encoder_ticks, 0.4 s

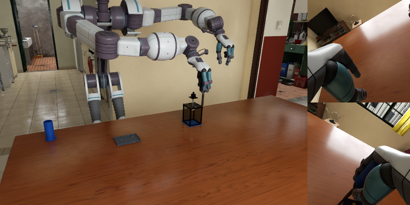R joints 94 -13 -91 78 29 -95 99, 668 374 203, 15 1 -99, 98 -16 15, 16, tips 20 38 153, 33 75 154, 9 74 154. L joints 90 111 -81 118 75 -44 27, 476 647 295, 0 0 -100, -98 -18 0, 19, tips 21 -31 153, 23 -85 155, 8 -54 93. Torso joints 503. Base. Camera 1620 -302 522, -87 36 -33, 39 92 0
3112,1902,1010,2933,2373,964,3175,16,20,38,153,33,75,154,9,74,154,3073,3308,1129,3394,2907,1548,2353,19,21,-31,153,23,-85,155,8,-54,93,503,0,0,2048

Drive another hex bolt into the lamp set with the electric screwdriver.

3110,1905,1007,2937,2370,969,3175,2,24,58,146,31,60,148,9,68,152,3073,3308,1130,3393,2908,1548,2352,18,22,-30,153,23,-85,155,8,-55,92,502,0,0,2048
